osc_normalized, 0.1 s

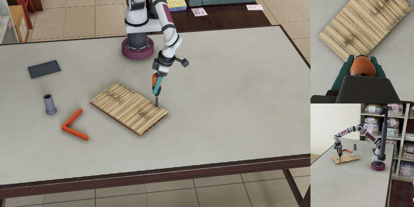R 470 38 133, -5 -27 -96, -99 17 0, 37. Camera 1654 -99 1130, -73 8 -67, 12 99 -1

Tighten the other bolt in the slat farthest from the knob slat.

[0.000, 0.000, 0.000, 0.000, 0.000, 0.000, 0.32]
